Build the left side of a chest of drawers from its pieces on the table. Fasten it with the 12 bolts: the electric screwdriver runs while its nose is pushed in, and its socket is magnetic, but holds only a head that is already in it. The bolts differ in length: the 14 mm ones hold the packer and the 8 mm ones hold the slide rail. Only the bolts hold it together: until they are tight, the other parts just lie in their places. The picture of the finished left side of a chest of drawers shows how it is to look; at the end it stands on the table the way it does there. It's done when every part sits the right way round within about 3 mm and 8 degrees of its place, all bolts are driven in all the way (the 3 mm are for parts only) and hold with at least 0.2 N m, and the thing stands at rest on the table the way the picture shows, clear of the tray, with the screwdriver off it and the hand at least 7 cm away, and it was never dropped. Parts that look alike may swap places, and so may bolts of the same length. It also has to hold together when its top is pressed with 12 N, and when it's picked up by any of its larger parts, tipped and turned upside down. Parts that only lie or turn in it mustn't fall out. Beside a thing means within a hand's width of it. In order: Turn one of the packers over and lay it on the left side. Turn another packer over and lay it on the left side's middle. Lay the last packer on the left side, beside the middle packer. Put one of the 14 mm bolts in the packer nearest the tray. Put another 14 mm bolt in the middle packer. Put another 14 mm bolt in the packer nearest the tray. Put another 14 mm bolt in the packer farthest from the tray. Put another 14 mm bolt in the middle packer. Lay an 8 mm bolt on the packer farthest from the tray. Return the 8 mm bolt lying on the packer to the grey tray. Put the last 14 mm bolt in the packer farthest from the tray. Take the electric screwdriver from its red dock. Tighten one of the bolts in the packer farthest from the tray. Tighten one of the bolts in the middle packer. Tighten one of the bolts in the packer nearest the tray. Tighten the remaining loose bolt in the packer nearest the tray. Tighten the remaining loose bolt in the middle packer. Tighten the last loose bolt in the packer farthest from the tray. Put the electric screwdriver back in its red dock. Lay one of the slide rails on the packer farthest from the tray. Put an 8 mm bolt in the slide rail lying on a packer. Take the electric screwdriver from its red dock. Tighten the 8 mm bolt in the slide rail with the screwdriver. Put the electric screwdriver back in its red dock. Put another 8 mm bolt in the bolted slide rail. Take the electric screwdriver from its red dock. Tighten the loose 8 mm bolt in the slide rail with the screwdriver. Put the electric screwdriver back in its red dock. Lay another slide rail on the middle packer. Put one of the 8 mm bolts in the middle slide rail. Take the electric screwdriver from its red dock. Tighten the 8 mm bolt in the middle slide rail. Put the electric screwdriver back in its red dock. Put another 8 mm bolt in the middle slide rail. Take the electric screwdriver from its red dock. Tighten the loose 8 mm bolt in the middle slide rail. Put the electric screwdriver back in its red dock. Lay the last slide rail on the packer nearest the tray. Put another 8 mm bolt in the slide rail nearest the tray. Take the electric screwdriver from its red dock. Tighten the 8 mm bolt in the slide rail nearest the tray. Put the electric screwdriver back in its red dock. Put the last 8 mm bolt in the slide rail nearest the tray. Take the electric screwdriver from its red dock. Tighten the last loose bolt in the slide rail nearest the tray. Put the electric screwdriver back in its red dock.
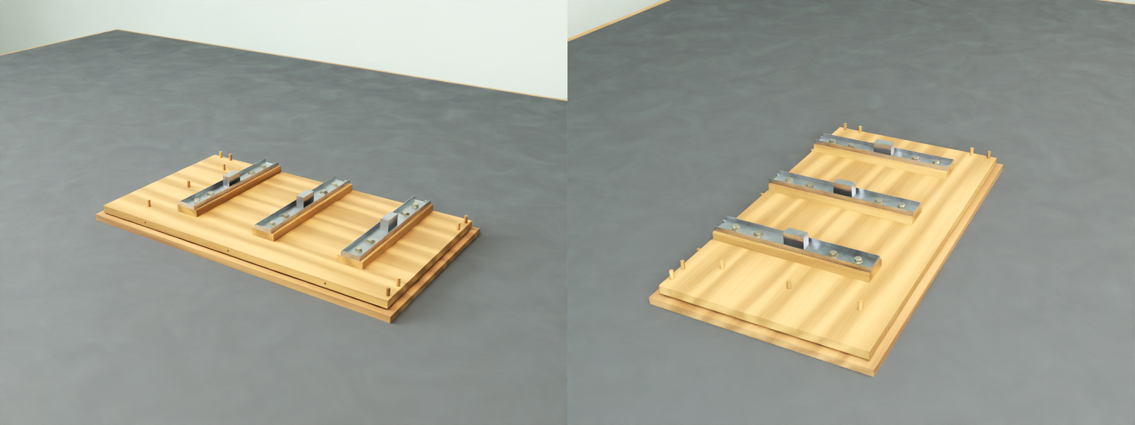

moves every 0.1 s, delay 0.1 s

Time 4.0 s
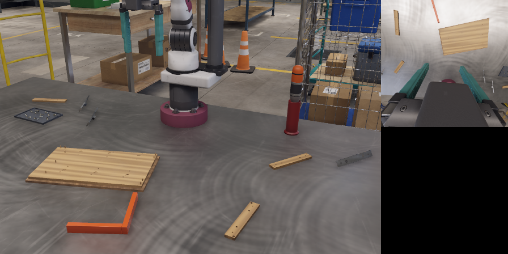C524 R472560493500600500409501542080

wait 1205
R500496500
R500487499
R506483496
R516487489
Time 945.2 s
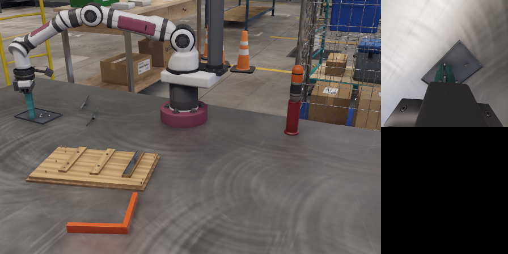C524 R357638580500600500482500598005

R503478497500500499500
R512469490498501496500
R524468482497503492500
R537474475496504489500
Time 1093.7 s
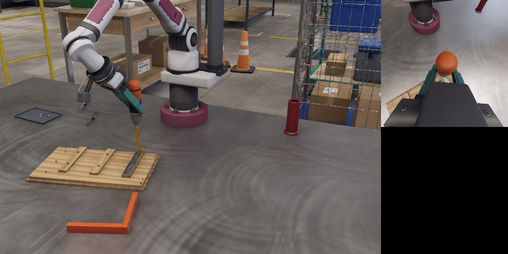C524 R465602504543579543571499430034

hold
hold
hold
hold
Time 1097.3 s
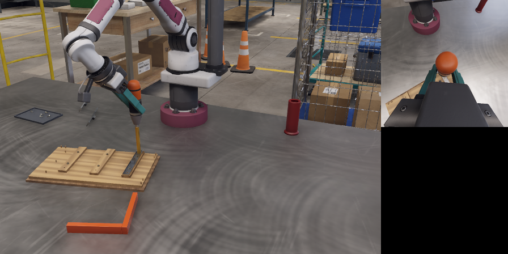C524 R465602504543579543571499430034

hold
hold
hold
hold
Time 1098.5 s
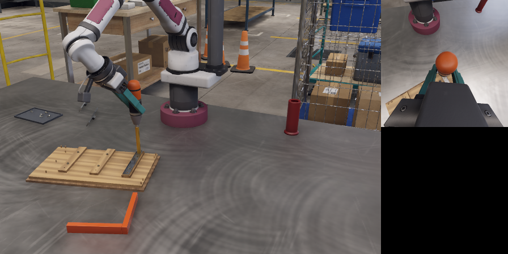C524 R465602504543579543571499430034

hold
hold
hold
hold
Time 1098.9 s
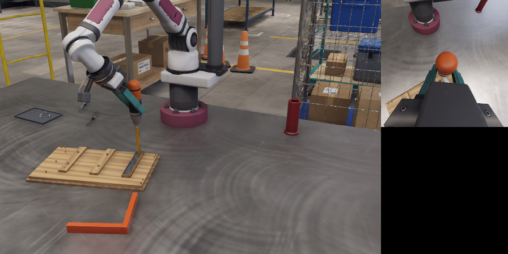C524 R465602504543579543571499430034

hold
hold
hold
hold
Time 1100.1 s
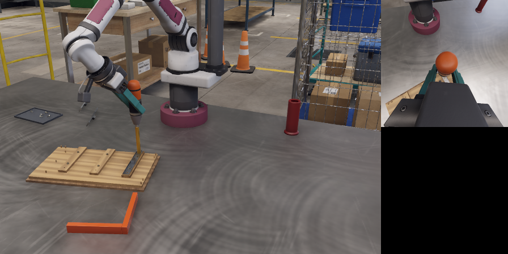C524 R465602504543579543571499430034

hold
hold
hold
hold
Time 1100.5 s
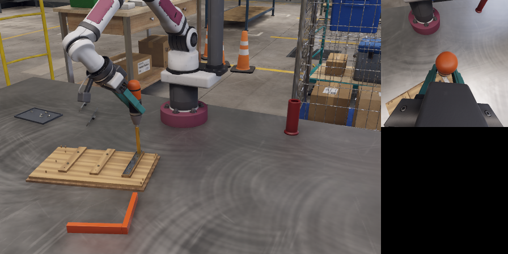C524 R465602504543579543571499430034

hold
hold
hold
hold
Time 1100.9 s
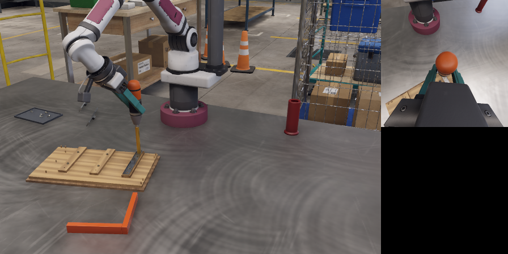C524 R465602504543579543571499430034

hold
hold
hold
hold
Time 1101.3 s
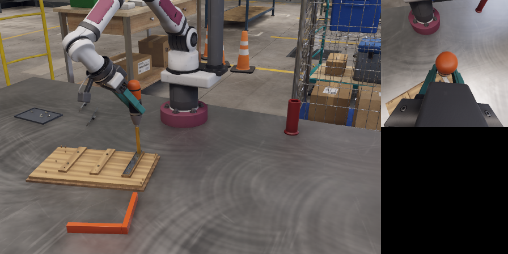C524 R465602504543579543571499430034

hold
hold
hold
hold
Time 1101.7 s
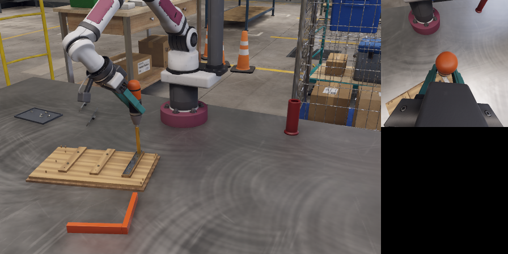C524 R465602504543579543571499430034

hold
hold
hold
hold
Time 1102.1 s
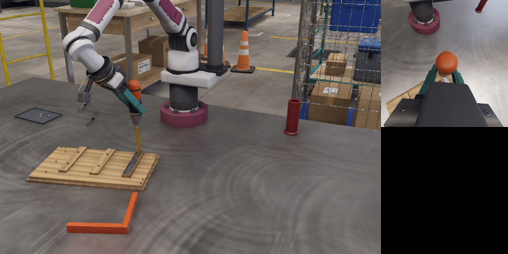C524 R465602504543579543571499430034

R500503501499500500500
R499502501498500499500
R498501503497500498500
R497501505496500497500
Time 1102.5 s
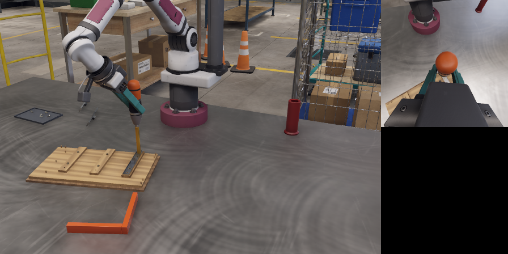C524 R464602504544579542571498430034

R495502506495500495500
R492502508494500493500
R491503509493500493500
R491503509493500493500
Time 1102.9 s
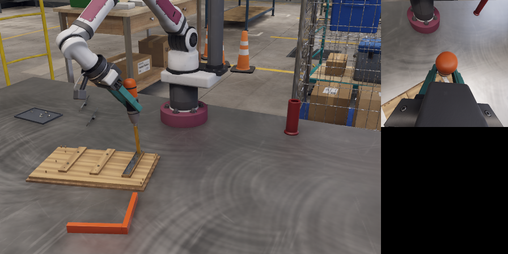C524 R461602507551578535570485430034

R491503509493500493500
R492504509493500494500
R492504508493499494500
R493504507494499495500
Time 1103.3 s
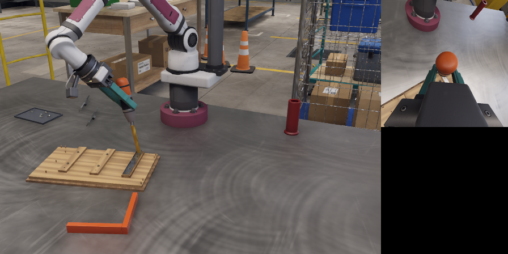C524 R457603511561575526567468433034

R494504506495500496500
R495504504496500497500
R496503502497500498500
R499501501
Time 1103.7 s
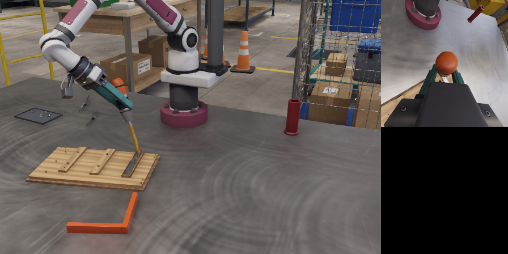C524 R455604513565573522565461435034

R500499500
R500498499
R500497499
R500496499
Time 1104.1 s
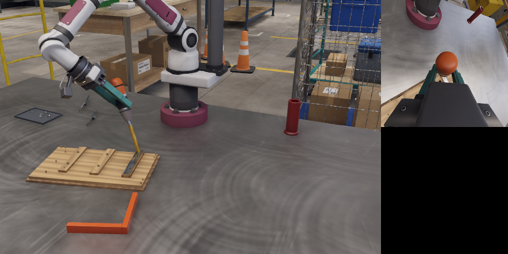C524 R455603513565573522565461435034

R500490500
R500480500
R504472498495495499500
R515469493486484497500
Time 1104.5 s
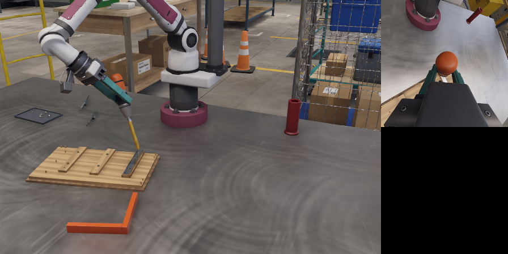C524 R455597513565574520566460436034

R524472488478475496500
R527479485473470495500
R527485484471468495500
R527489483471467496500
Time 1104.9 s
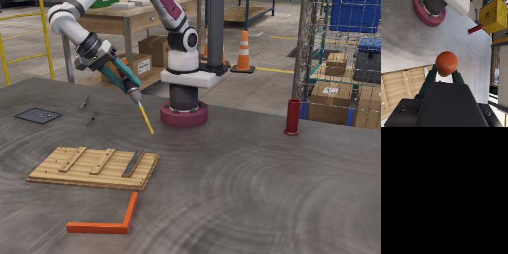C524 R465587508561577519579442482034

R526491484472467496500
R525491485473466496500
R525492486473466497500
R525494487473465497500
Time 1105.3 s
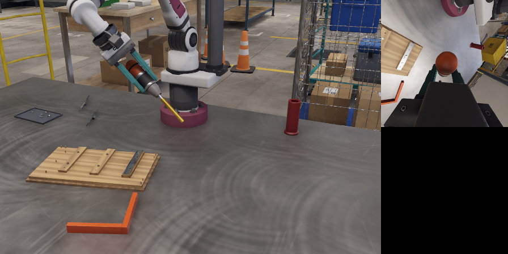C524 R478583500555582515566446553034

R524495487474464497500
R524495486475464498500
R524495485475464499500
R524495485475464499500
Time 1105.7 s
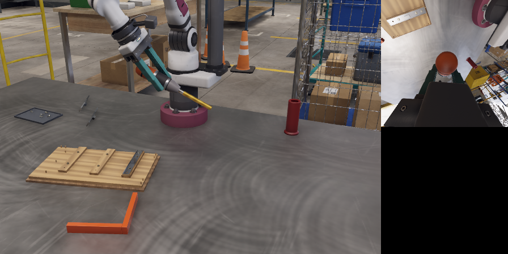C524 R487581495550586512529470591034

R524496485476463499500
R526497485477462499500
R527497485478462500500
R528496484478462500500
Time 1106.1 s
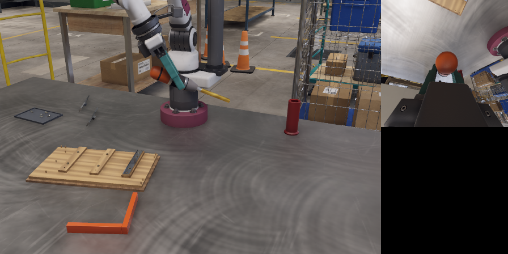C524 R498580489545589509474503597034

R529497483479462500500
R529501483480463501500
R524506485483467501500
R514512490487474500500
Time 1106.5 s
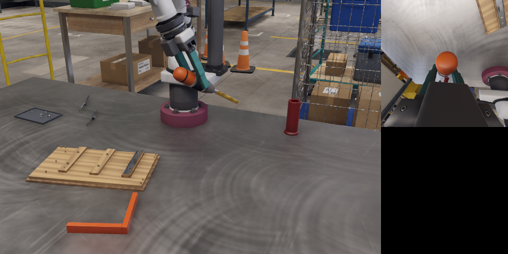C524 R510580482539592505428527564034

R505514495491483500500
R501508498
R500501499
R500499500500500500500
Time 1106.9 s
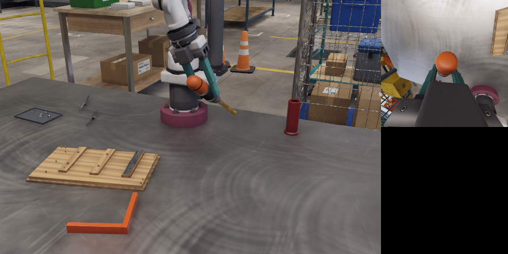C524 R513584480538593503416532544034

hold
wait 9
R501492500
R502481500
R506472505498494499500
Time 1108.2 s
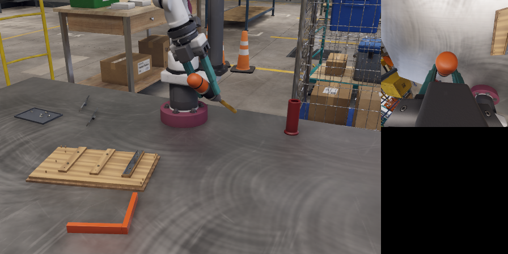C524 R514579480538593503416533543034

R514466513497485498500
R523468522495476498500
R532474530493470497500
R537482534492465495500
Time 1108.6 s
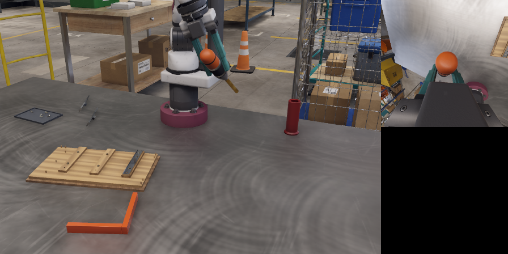C524 R525567490538592509408538507034

R539489536491461493500
R539493536491460492500
R538493534490459491500
R537495534490459490500
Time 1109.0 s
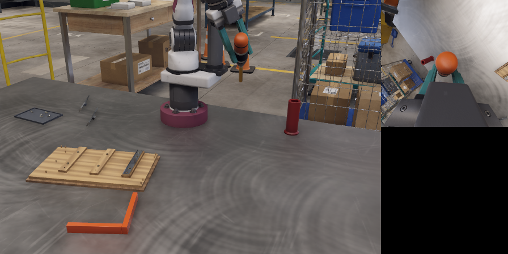C524 R541564505540590519426543448034

R537497534490459489500
R536498534490460487500
R534497533489460486500
R535498533489461486500
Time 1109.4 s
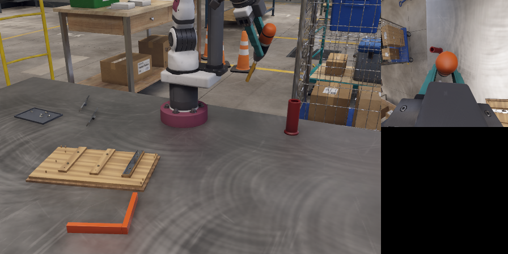C524 R556563520541587528477540411034

R537499535489461485500
R538501536490461484500
R538502536489462483500
R538503536490465483500
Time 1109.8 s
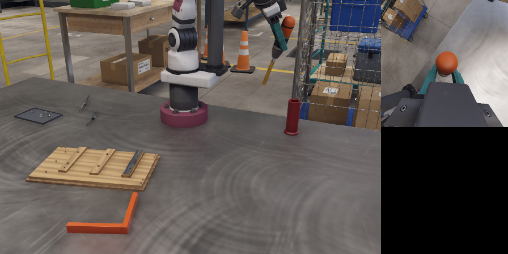C524 R571564533541583537530526408034

R538505536490467483500
R531512530492472485500
R522520522494478487500
R512521513496485491500
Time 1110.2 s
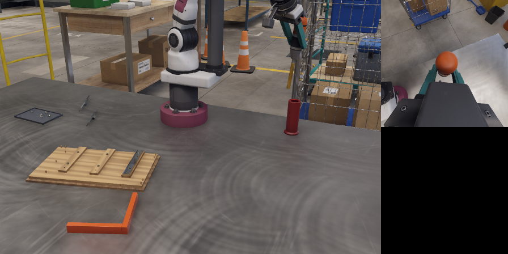C524 R584570546542580544569504427034

R504518505497493495500
R501512501499498498500
R500507501
R500503501
